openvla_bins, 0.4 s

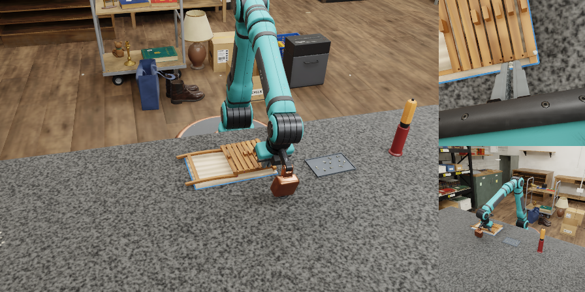R 153 57 1286, -13 47 87, 96 -16 23, 6. Base. Camera 855, 0 -81 -58

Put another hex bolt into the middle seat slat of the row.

126 126 136 128 128 128 0 128 128 128
